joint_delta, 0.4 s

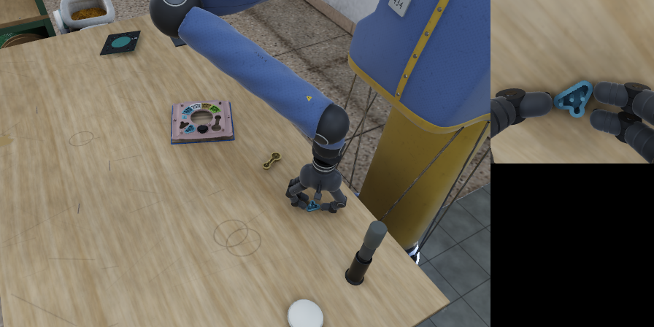R joints 84 5 -119 126 -69 -22 -106, 392 74 768, 0 0 -100, 71 -71 0, 37, tips 0 -31 159, 15 29 160, -15 29 160. Torso joints 750. Base. Camera 876 565 1696, -31 -59 -75, -89 45 1

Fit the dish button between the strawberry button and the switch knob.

R499501499501500498500493t500505500i500496500m500496500 B500500500
